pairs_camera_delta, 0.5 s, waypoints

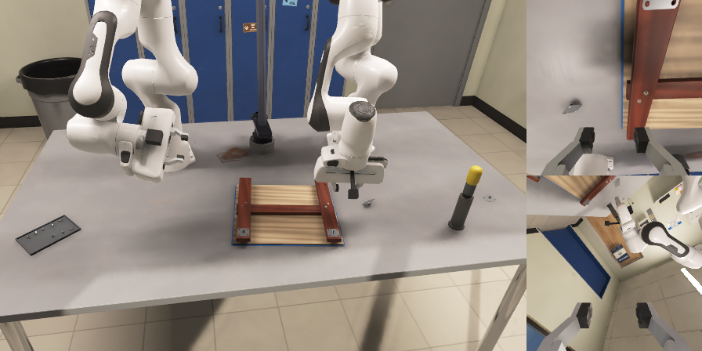R -212 -72 1059, 99 13 3, 11 -92 37, 49. L 251 37 1243, -2 73 68, -100 -3 1, 44. Camera 1576, 2 -84 -55

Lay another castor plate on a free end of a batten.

R: position x=+0 y=+0 z=+0 rotation rx=+0.3 ry=-0.1 rz=+0.1 | L: position x=+88 y=-13 z=+38 rotation rx=+2.6 ry=+0.6 rz=+0.0
